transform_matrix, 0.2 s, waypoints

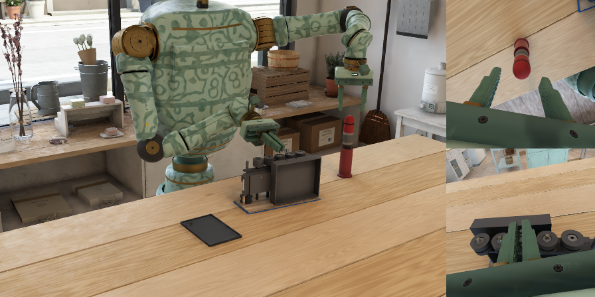R 463 20 156, 96 -1 -26, 0 -100 7, 6. L 450 315 230, 0 1 -100, -65 -76 -1, 56. Base. Camera 1655 -979 680, -78 53 -32, 56 83 1
right matrix: 0.264 0.005 0.964 0.463 0.070 -0.997 -0.014 0.020 0.962 0.071 -0.264 0.156; gripper: 0.006
left matrix: 0.762 -0.647 -0.001 0.450 -0.647 -0.762 0.010 0.315 -0.007 -0.007 -1.000 0.230; gripper: 0.056
base: 0.000 0.000 0.000

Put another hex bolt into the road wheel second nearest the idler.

right matrix: 0.266 0.006 0.964 0.463 0.070 -0.997 -0.013 0.021 0.961 0.071 -0.266 0.155; gripper: 0.000
left matrix: 0.763 -0.647 -0.001 0.450 -0.647 -0.763 0.009 0.315 -0.006 -0.007 -1.000 0.230
